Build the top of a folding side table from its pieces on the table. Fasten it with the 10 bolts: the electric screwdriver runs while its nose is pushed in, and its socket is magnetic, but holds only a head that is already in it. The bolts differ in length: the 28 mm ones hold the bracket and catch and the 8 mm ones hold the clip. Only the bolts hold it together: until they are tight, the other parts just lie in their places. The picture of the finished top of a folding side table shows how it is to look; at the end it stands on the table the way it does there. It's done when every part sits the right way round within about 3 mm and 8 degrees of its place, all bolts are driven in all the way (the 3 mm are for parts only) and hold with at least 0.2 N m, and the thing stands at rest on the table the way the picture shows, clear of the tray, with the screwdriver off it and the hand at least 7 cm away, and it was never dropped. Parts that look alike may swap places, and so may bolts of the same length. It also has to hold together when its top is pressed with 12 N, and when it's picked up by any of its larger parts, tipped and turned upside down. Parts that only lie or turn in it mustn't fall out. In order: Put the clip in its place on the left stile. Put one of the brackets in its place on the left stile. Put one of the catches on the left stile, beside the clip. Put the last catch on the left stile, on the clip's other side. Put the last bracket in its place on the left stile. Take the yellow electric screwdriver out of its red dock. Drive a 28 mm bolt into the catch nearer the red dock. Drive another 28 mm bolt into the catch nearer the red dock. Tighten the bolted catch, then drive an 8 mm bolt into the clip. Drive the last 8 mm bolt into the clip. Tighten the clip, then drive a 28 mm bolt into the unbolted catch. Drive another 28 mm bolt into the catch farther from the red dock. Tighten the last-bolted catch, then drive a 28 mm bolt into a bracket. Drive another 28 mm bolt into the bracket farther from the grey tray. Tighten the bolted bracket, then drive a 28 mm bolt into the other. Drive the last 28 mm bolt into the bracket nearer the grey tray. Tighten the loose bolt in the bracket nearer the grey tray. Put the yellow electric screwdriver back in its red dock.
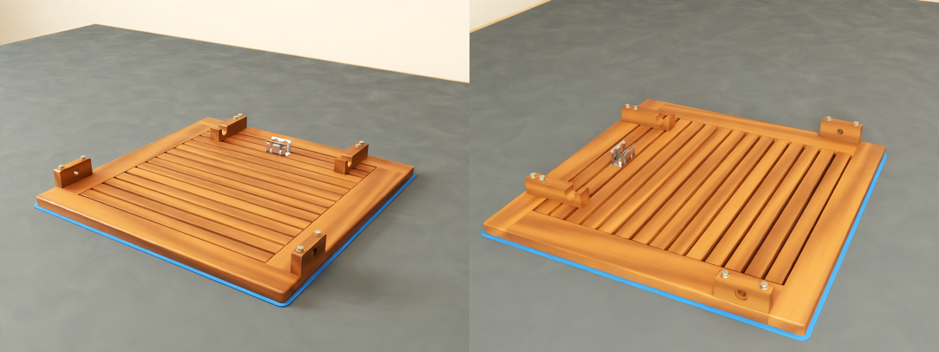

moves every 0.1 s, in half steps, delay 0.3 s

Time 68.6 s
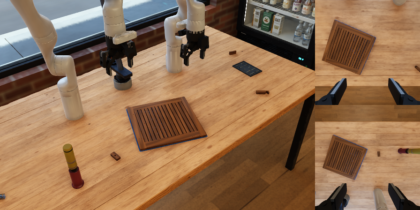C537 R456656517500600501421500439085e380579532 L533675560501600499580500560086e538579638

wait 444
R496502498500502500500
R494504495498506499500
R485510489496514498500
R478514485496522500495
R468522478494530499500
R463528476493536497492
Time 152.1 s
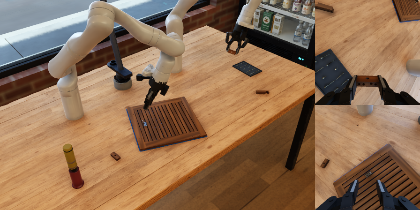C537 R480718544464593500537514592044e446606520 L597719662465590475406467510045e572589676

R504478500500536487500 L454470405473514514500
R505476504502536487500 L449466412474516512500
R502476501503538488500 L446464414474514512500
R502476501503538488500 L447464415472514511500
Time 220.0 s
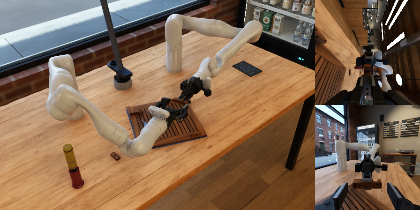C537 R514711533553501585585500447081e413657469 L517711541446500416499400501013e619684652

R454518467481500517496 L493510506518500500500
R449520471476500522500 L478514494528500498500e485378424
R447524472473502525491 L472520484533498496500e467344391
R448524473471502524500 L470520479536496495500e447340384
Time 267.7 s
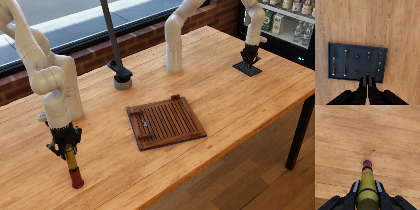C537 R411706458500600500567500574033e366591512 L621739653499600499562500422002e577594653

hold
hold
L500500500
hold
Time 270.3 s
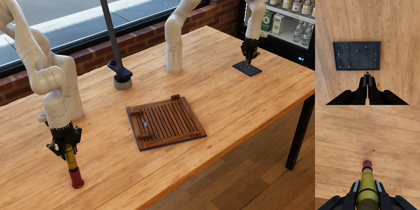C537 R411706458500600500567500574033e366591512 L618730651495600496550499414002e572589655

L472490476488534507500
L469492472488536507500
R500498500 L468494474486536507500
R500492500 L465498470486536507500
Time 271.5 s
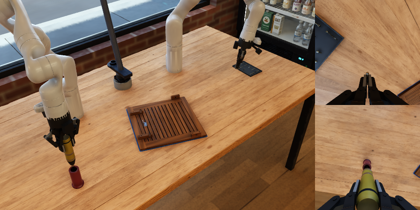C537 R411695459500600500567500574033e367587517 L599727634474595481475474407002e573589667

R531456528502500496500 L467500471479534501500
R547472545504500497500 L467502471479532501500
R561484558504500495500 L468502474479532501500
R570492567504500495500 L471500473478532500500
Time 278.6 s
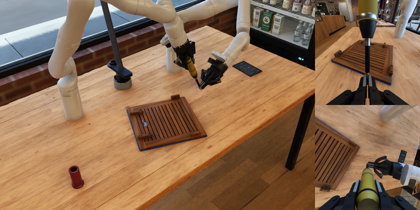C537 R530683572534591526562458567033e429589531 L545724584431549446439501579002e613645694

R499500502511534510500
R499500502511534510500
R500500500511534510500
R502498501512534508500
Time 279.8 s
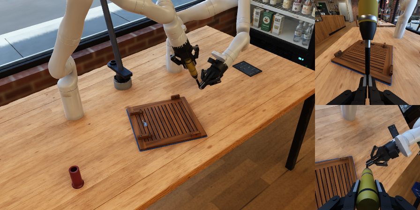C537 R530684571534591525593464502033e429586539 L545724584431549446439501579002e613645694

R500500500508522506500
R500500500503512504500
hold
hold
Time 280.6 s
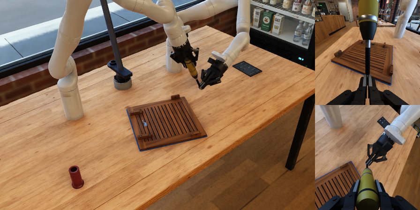C537 R530684571534591525592473472033e429585542 L546724584431549446439501579002e613646694

hold
hold
hold
hold
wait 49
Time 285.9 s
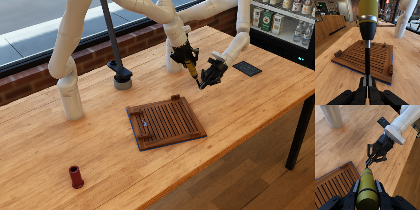C537 R530684571534591525592473472033e429585542 L546724584431549446439501579002e613645694

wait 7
L500500500500502500507
hold
L500500500500500500500
hold
hold
hold
hold
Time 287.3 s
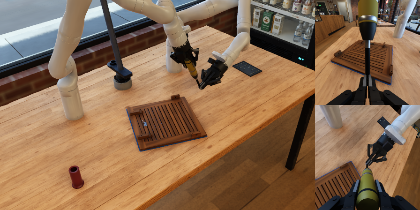C537 R530684571534591525592473472033e429585542 L546724584431549447439501580002e613645694

hold
L502500501
R500496500 L507496503
R495494496 L515492510
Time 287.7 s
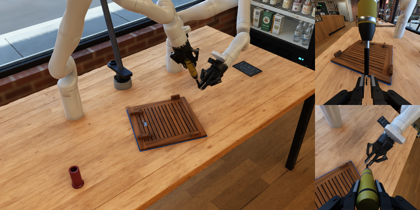C537 R530685571534591524592473472033e429585543 L545724584431549447439501579013e613645694

R487490490500500500500 L527486517
R475490477498500504500e481494489 L537484529501500498500
R463490462497500507500 L548486538505500494500
R449494449494500508500 L551492551510500489500
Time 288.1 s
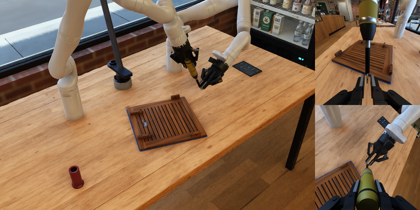C537 R530684571534591524592473472033e428585543 L547723585431549447439501579013e612645695

R439496438493500510500 L556506564515500483500
R433498435492500512500 L560516575517500479503
R433498431491500514500 L562520580520502476503
R432498432491500514500 L565520582521500475503
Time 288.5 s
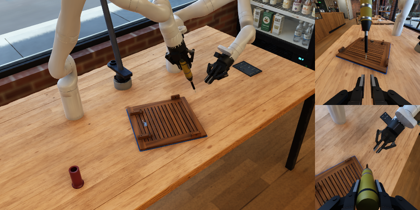C537 R522683564531593521593476472033e423583541 L556721592433553448439501579013e607637702

R428498433490500513500 L563520581521500475503
R425500433490500511500 L562522585521500475495
R425500433490502511500 L560522584521502475500
R425500433491502514500 L561520582521500475500
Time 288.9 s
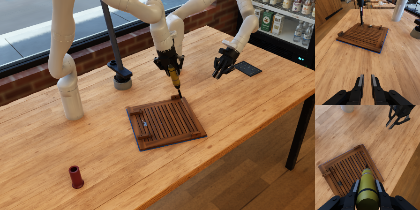C537 R508683550522596516595483474033e416580541 L569724609444570456439501579016e598623707

R427500434491500514500 L564514575521500475500
R428504433491500514500 L567508574521500475500
R432510434490500513500e479496497 L565500577521500475500
R438516439490500511500 L562500583521500475500
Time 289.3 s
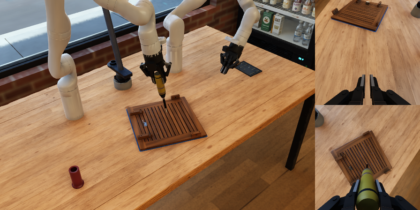C537 R494683538515598510596488474033e408577544 L580728624455583465439500579010e588612709

R446522450493500510500 L565504582521500475500
R462524464495500506500 L564512579521500475500
R479524479496500505500 L562520574521500475500
R487524490 L556530569521500475500
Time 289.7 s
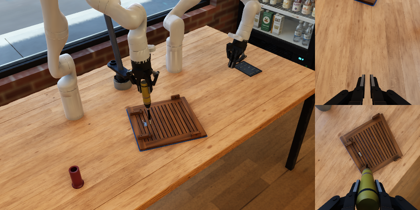C537 R478685523505600502597495475033e404577543 L596729643474594479438500579011e580603707

R495518497 L549538561519500478500
R498510499 L537540548516500481500
L526538530510500487500
R500500500 L515532514506500492500
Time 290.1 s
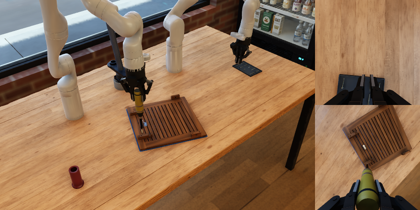C537 R472691517502600500597498475033e404577542 L609733659491599493438500579011e576598704

L506522505
L500512500501500498500
hold
hold
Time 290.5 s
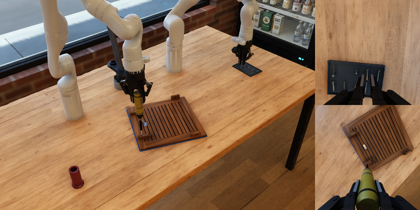C537 R472692517502600500597498475033e404577542 L615741666500600501438499578011e579599699

hold
L500500500
hold
hold
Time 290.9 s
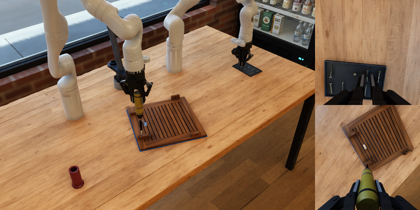C537 R472692517502600500597498475033e404577542 L615742666501600502438499578011e580599699

hold
hold
hold
hold
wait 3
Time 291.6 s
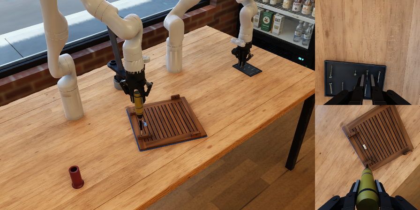C537 R472692517502600500597498475033e404577542 L615742666501600502438499578011e580599699

hold
hold
hold
hold
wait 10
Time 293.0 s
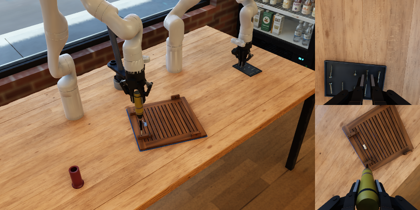C537 R472692517502600500597498475033e404577542 L615742666501600502438499578011e580599699

hold
hold
hold
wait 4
R498500499 L502502501500502500500
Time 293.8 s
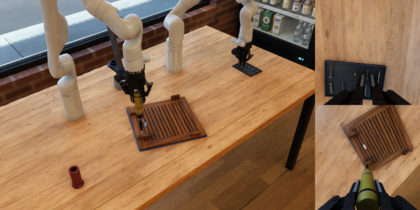C537 R472692517502600500597498475033e404577542 L615742666501600502438499578011e580599699

R497502501 L503506499500504500500
R496502500 L503510499
R498502499 L501512498
R499504497 L500510500
R500506500 L500508500
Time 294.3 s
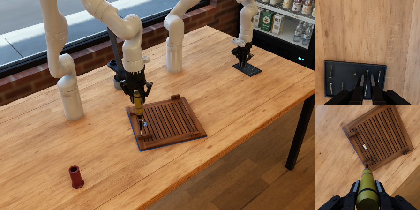C537 R472693517502600500597498475033e404577542 L615743666501600502439499579011e580600699

R499506502 L501506503
R500502500
L499504502
hold
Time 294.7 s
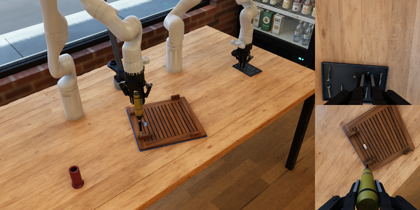C537 R472694517502600500597498475033e404577542 L616745666501600502439499579011e582601698

R500498500
L499504502500500500500
hold
hold
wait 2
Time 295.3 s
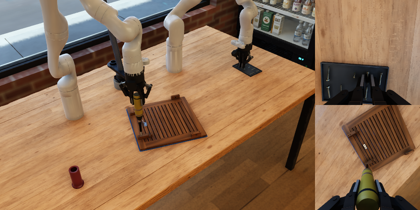C537 R472694517502600500597498475033e404577541 L616745666501600501439500580011e582601699

hold
hold
hold
hold
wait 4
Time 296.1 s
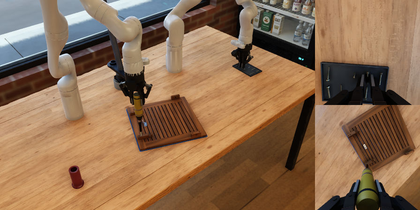C537 R472694517502600500597498475033e404577541 L616745666501600501440500580011e582601699

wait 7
L499504502500500500495
R500502500 L499504502500500500495
R501506498 L499506502500500500495
R501512498 L499504502500500500494
R500514500 L500498500
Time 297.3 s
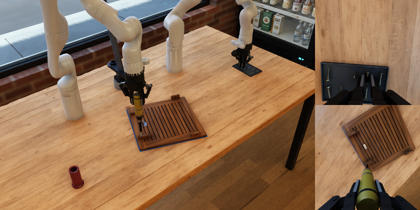C537 R472694517502600500597498475033e404577541 L616745666501600501440500580011e582601699

R499514502
R500512500 L500500500
R501508498 L500506500
R501506498 L498502499
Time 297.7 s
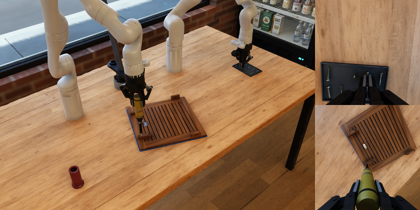C537 R472697517502600500597498475033e405578540 L616745666501600501440500580003e582601699

R500502500 L497496501
L497488501
L502474501
L503466499
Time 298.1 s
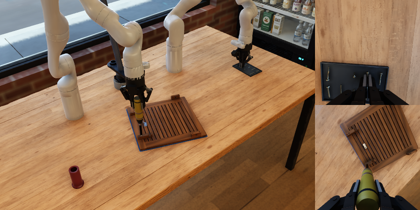C537 R472699517502600500597498475033e406578540 L616745666501600501440500580002e582601699

L504464500
L502468501
L500474500
L497484501
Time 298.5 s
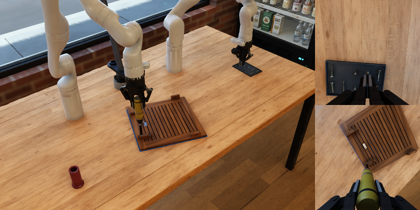C537 R472699517502600500597498475033e406578540 L615742667502600501440500580002e578598699

L498492499
hold
hold
hold
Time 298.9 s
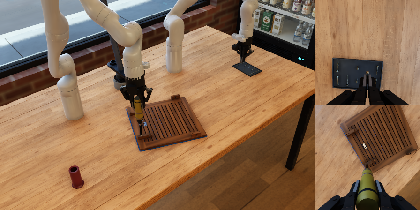C537 R472699517502600500597498475033e406578540 L616736667501600501440500580002e575596700

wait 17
L500498500
R500498500 L499494497
R500496500 L495486491499500502500
R499494502 L485476480495500506500
L472470465492500512500
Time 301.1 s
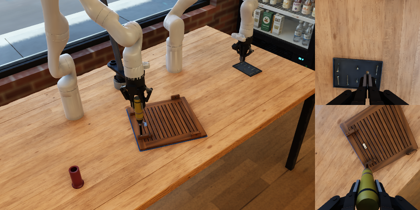C537 R472699517502600500597498475033e406578540 L615735666501600501440500580002e575596700

L455470445487500518500
R502498501 L441476428483500523500
R502500501 L432486419482500525500
R502502501 L429496417481500526500
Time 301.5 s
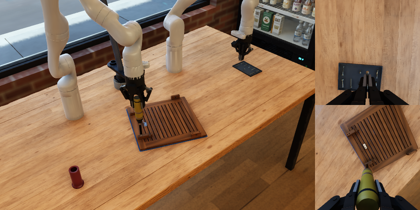C537 R472698517502600500597498475033e406578540 L612730663497600498440500580002e572594701

R500502500 L430502418479500525500
R499502502 L432504419479500525500
R501500503 L430504418479500525500
L428502419481500526500
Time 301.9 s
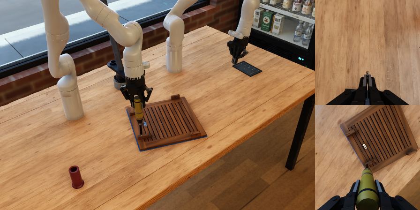C537 R472699517502600500597498475033e406578540 L597727645480597485439500580002e575597702

R500500500 L430500420481498526500
L431498416478500527500
L432496419479500525500
L432496419479500525500
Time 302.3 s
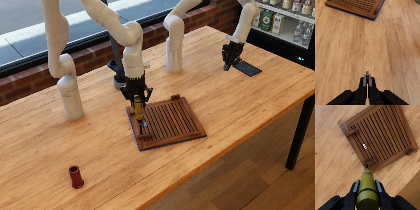C537 R472699517502600499597498475033e406578540 L583727628463589472439500580002e583604704

L432498419482498525500
L433502417480498524500
L431500416480500524500
L432500419480500524500
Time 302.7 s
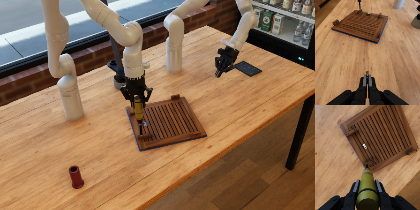C537 R472699517502600499597498475033e406578540 L569727611448576460439500580002e594616703

L436498425483498523500
L444498436484498519500
L459494452489498515500
L471490468493500510500
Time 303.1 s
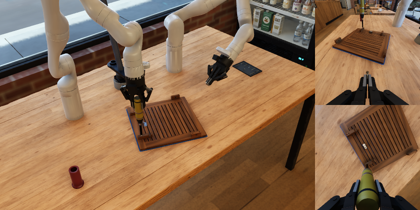C537 R472699517502600499597498475033e406578540 L554727594436560452439500580002e606632699

L484488483496500505500
L493490492
hold
L500500500
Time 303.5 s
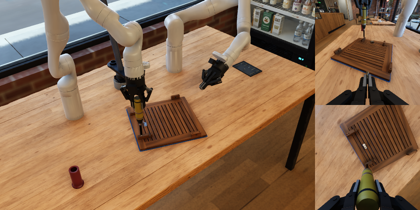C537 R472699517502600499597498475033e406578540 L546725584431550447439499579002e612644694

hold
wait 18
R499504502
R499506502
R499510502
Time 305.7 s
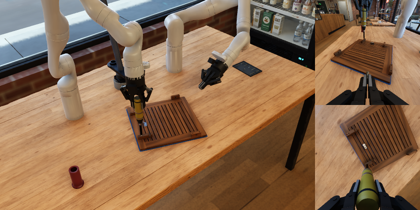C537 R472699517502600499597498475033e406578540 L546724584431550447439500579002e613645694

R500512500
R500512500
hold
R498508499
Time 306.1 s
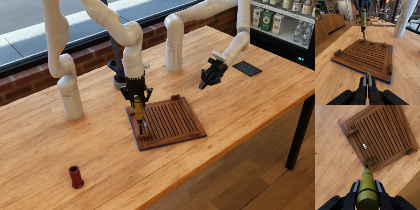C537 R472699517502600499597498475033e406578540 L546724584431549447439500579002e613645694

hold
R499508497
hold
hold
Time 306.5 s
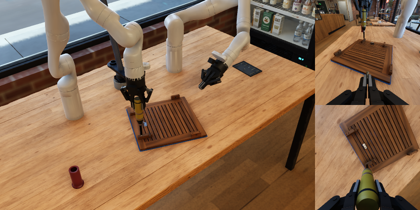C537 R472700517501600499597498475033e407578540 L546724584431550447439500579002e613645694

hold
R500508500
hold
hold
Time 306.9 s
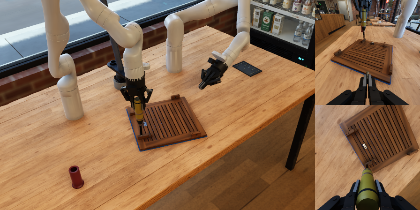C537 R472700517502600500597498475033e407578539 L546724584431549447439500579002e613645694

R500508500
hold
hold
hold
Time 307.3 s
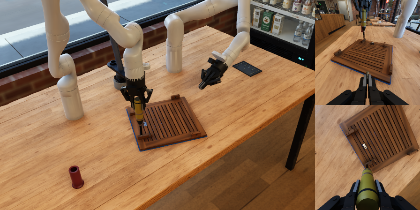C537 R472700517501600500597499475033e407579539 L546724584431549447439500579002e613645694

hold
hold
hold
hold
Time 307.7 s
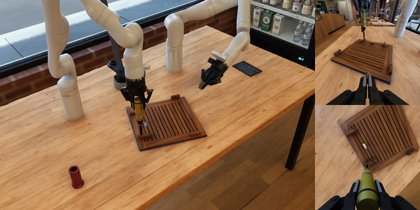C537 R472700517501600500597499475033e407579539 L546724584431549447439500579002e613645694

hold
R499508502
hold
hold
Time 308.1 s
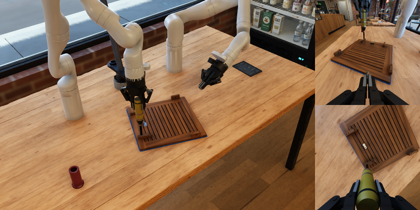C537 R472700517501600500597499475033e407579539 L546724584431549447439500579002e613645694

hold
hold
R498508499
hold
